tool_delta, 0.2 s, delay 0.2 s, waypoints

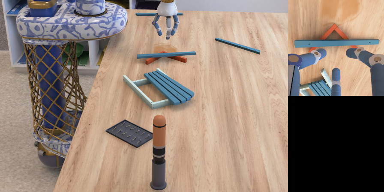R 99 778 1984, 0 100 -1, 92 0 -40, 44, tips 0 -29 146, 26 15 146, -26 15 146. Base. Camera 903, 0 48 88, 100 0 0

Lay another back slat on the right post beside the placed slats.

R502498536500501500478t500506498i492495497m508495497 B500500500
